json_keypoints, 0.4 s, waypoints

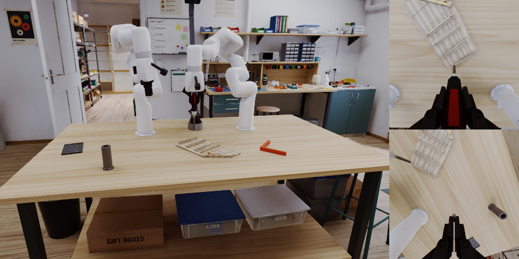R 367 -293 1075, 0 9 -100, 88 -47 -4, 2. L 250 -52 1004, 0 0 -100, 0 -100 0, 28. Camera 1562 -282 1245, -94 17 -30, 17 98 0
{"right": {"points": [367.1, -304.2, 1194.0, 357.7, -287.8, 1075.0, 377.0, -298.0, 1074.1]}, "left": {"points": [250.4, -52.3, 1124.3, 250.1, -76.2, 1004.3, 250.0, -27.9, 1004.4]}}

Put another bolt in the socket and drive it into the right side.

{"right": {"points": [352.4, -322.3, 1106.9, 343.4, -257.0, 1006.1, 362.4, -262.5, 1002.9]}, "left": {"points": [301.7, -111.6, 1174.3, 300.5, -121.7, 1054.3, 300.5, -101.6, 1054.3]}}
